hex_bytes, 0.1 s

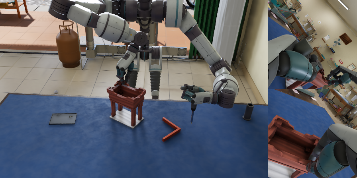R -53 831 1344, -8 100 -4, -70 -8 -71, 0, tips 22 47 153, 25 70 154, 8 56 79. L 252 818 1234, -82 -3 58, 57 7 82, 0, tips 48 -80 125, 30 -52 80, 8 -50 80. Base. Camera 1803, 0 55 83, 100 0 0

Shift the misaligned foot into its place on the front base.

80380080E800800800FFF800800800800800800800800800800800800800800800FFF800800800800800800800800800800800800
